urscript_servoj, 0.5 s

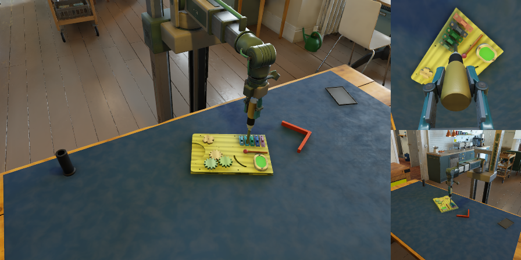R joints 4 90 77 77 1 -91 74, 659 -43 195, -1 1 -100, 98 21 -1, 34. Torso joints 694. Base. Camera 1320 -602 872, -66 33 -67, 45 90 0
servoj([0.0727, 1.5698, 0.077, 0.077, 0.0095, -1.5824, 1.2880])
rq_move(164)
set_torso([0.694])
set_base([0.000, 0.000, 0.0000])

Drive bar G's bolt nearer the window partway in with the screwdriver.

servoj([0.0756, 1.5690, 0.076, 0.075, 0.0137, -1.5771, 1.7255])
rq_move(190)
